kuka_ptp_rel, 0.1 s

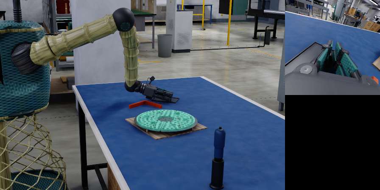R joints 117 19 26 112 -153 -81 -33, 848 -237 36, 86 -43 -27, -45 -90 0, 12. Torso joints 513. Base. Camera -30 -2162 646, 33 90 -27, 94 -35 0

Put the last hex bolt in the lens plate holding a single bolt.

PTP_REL {A1 -0.04, A2 -0.12, A3 0.06, A4 -0.07, A5 0.10, A6 -0.01, A7 0.00}
